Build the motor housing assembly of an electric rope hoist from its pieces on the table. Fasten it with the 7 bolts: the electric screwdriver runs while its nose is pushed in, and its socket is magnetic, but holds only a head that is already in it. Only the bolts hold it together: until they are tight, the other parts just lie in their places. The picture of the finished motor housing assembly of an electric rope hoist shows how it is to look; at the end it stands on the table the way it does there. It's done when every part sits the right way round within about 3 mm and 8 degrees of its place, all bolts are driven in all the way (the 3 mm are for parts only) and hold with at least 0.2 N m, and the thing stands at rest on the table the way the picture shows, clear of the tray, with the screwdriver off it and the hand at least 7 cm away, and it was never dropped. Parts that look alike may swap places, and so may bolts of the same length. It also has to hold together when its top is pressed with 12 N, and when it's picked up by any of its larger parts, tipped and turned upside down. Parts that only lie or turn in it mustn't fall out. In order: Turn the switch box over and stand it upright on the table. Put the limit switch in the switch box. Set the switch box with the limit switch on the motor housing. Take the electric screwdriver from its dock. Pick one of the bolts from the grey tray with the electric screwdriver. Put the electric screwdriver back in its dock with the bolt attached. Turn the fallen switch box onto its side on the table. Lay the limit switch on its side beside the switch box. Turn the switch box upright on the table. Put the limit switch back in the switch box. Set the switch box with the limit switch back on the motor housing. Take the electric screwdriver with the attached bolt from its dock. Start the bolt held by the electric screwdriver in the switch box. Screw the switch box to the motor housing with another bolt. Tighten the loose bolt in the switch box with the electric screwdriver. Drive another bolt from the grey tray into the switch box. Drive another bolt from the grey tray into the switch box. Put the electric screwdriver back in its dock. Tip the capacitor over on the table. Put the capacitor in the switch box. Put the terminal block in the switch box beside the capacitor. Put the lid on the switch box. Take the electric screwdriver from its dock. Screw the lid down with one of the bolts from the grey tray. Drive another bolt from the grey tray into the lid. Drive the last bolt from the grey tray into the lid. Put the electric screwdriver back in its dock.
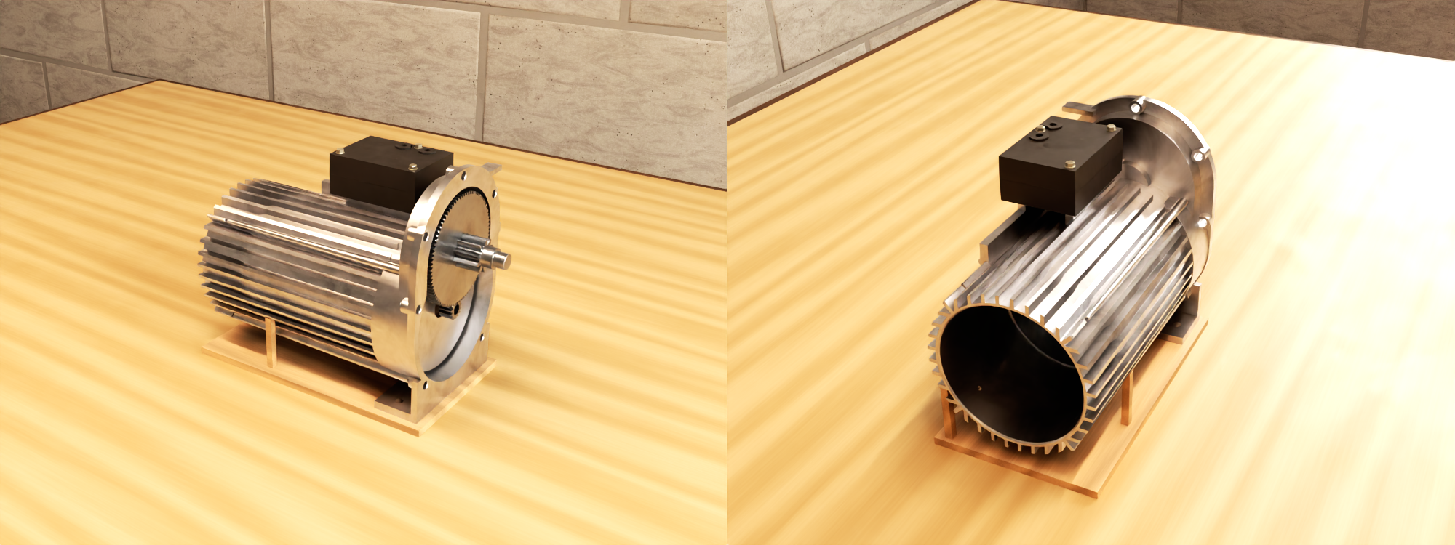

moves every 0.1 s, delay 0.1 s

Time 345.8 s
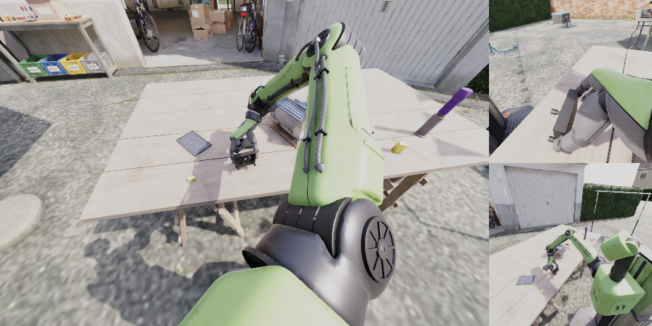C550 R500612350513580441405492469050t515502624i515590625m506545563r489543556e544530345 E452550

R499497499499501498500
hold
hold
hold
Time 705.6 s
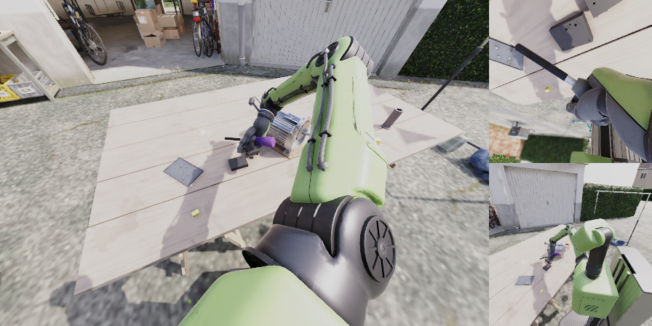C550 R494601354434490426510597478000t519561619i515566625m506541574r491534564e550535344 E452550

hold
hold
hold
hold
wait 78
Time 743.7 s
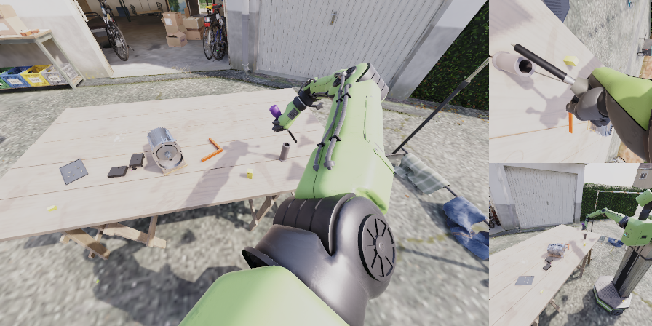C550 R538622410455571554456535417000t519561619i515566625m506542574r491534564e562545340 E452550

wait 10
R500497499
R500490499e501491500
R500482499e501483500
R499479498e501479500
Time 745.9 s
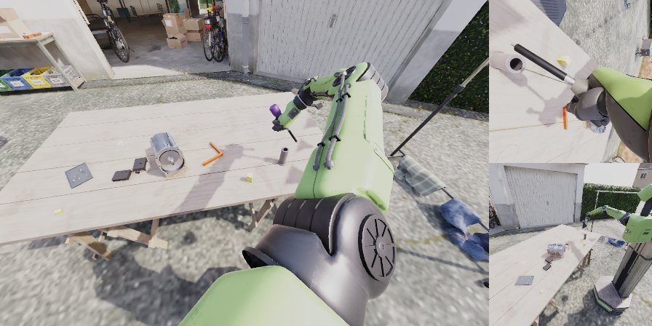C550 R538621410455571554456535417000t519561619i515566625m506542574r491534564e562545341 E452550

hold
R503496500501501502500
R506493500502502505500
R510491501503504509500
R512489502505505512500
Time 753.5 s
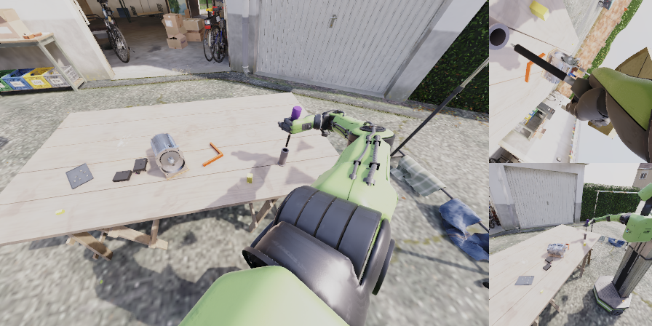C550 R545618411438518576425511435000t519561619i515566625m506542574r491534564e579574326 E452550

hold
hold
hold
hold
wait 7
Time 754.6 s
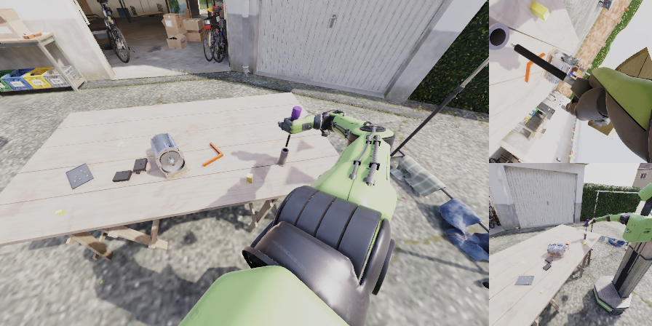C550 R545618411438518576425511435000t519561619i515566625m506542574r491534564e579574326 E452550

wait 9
R500500500
R500504501499502499500
R501509502499504499500
R501509502
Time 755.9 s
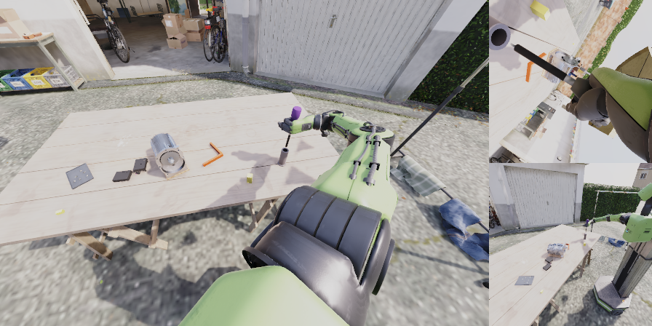C550 R545619412439519577424511436000t519561619i515566625m506542574r491534564e579575326 E452550

R500508501500502500500
R500504500500502499500
hold
hold
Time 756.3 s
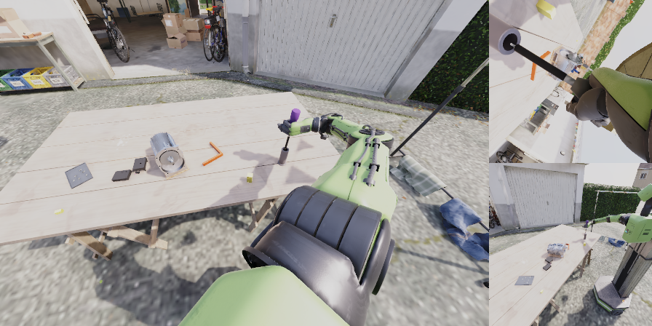C550 R545622412442519579421511439000t519561619i515566625m506542574r491534564e579577325 E452550

R500500499499500500500
R500499500
R500500500
R500505500e500507500
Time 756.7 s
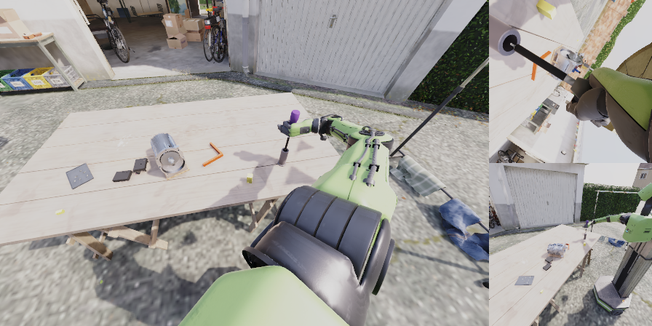C550 R545622412442519579421511440000t519561619i515566625m506542574r491534564e579577325 E452550

R500513499e500516501
R500520500e500522500
R500525501e500526500
R500528500e500530500
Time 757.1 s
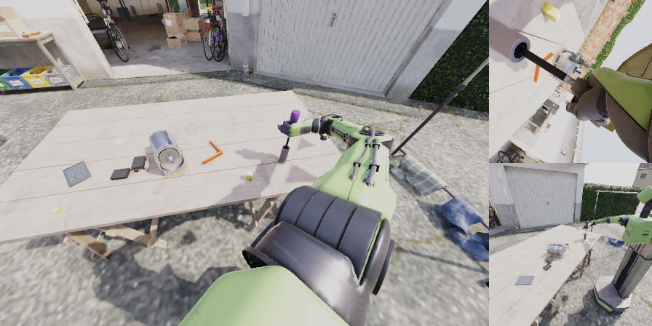C550 R545622412442519579421511439000t519561619i515566625m506542574r491534564e579577325 E452550

R500528500e500531501
R500526500e500530502
R500521501e499527503
R500515502e499520503
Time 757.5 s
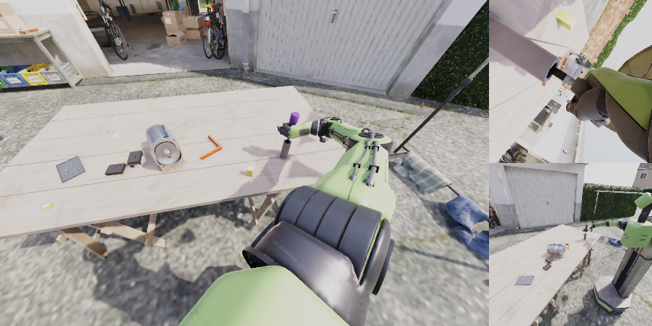C550 R545625412443519580420511441000t519561619i515566625m506542574r491534564e579578324 E452550

hold
R500500500
hold
hold
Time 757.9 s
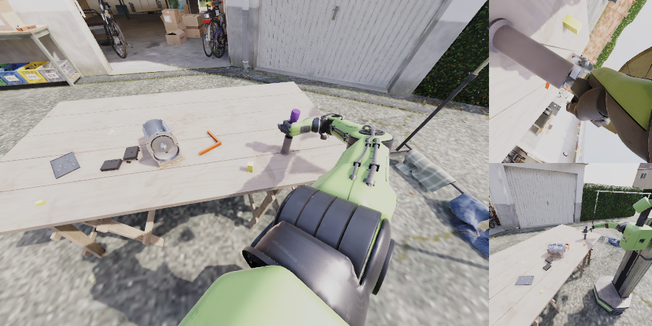C550 R545622412442519579421511439000t519561619i515566625m506542574r491534564e579576325 E452550

hold
hold
hold
R500501499
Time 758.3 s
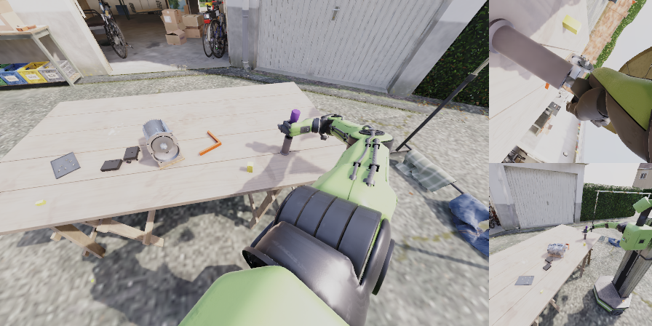C550 R545622412442519579421511439000t519561619i515566625m506542574r491534564e579577325 E452550

R500503499500501500500
R500502500
hold
hold
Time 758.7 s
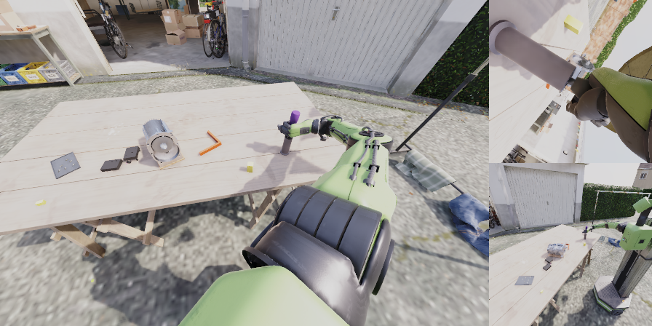C550 R545623412443518580421511440000t519561619i515566625m506542574r491534564e579577325 E452550

hold
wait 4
R500500499
R500501499
hold
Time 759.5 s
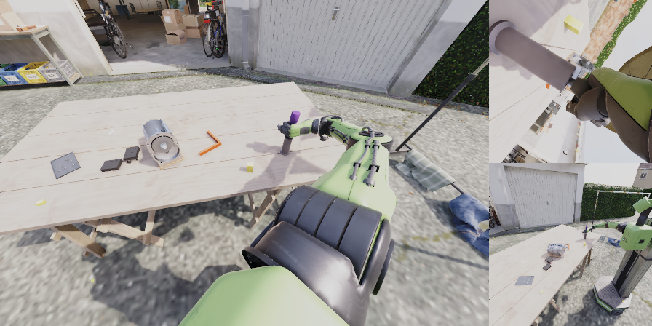C550 R546623412443518580421511440000t519561619i515566625m506542574r491534564e579577325 E452550

hold
hold
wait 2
R500499499499500500500
hold
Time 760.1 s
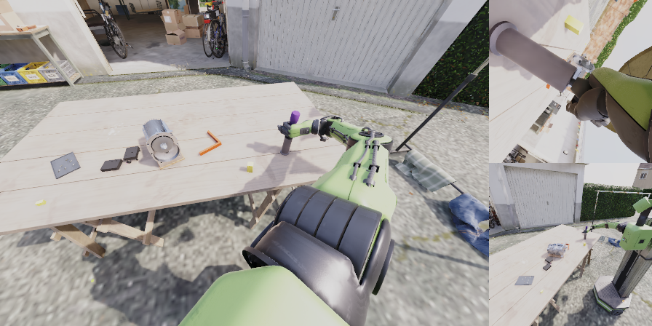C550 R545623412443519580421511440000t519561619i515566625m506542574r491534564e579578325 E452550

hold
R499500500
R499501500
R500502499499501499500
hold
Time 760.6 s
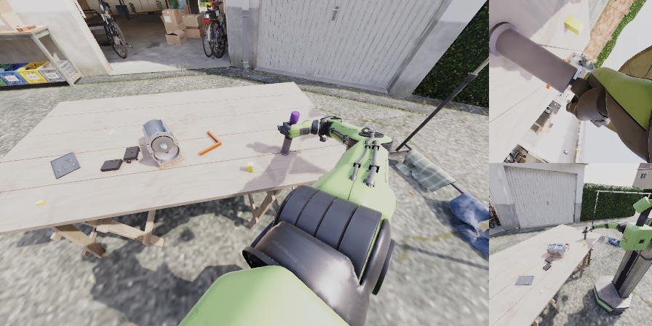C550 R545624412443519580420511440000t519561619i515566625m506542574r491534564e579578324 E452550

R500500500
R500500500
hold
hold
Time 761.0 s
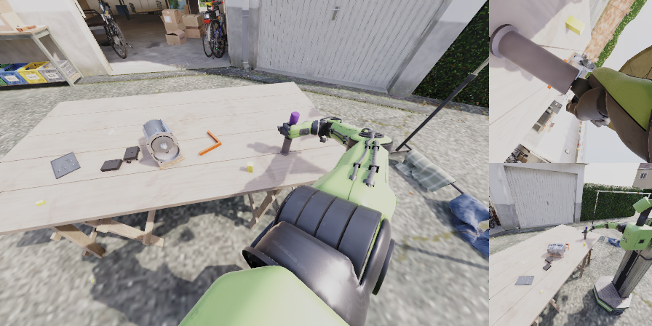C550 R546625412444519580420511441000t519561619i515566625m506542574r491534564e579578324 E452550

hold
hold
hold
hold
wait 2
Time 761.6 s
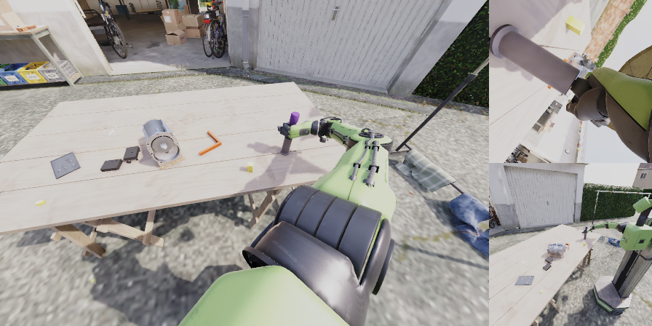C550 R546625412444519580420511441000t519561619i515566625m506542574r491534564e579578324 E452550

hold
R500500500
R500501500500501500500
R500501499
R500500499
hold
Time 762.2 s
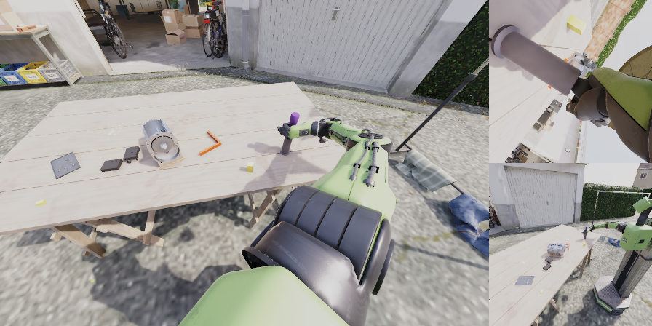C550 R546625412444519581419511442000t519561619i515566625m506542574r491534564e579579324 E452550

hold
hold
hold
hold
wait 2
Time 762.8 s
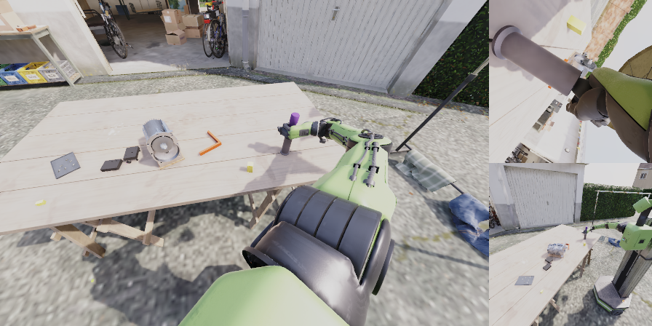C550 R546625412444519581419511442000t519561619i515566625m506542574r491534564e579579324 E452550

hold
R500500500
R500501500
R500501499
hold
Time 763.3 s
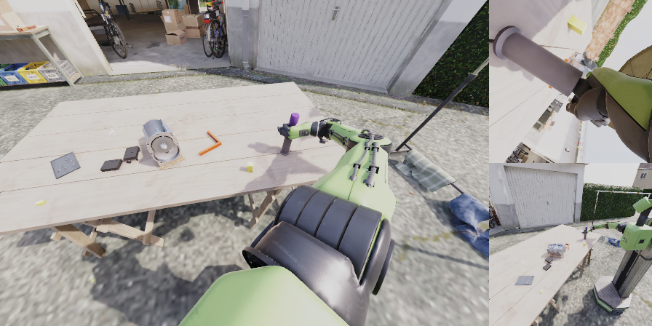C550 R546626412445519581419511442000t519561619i515566625m506542574r491534564e579579324 E452550

hold
hold
hold
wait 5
R500500500499501500500
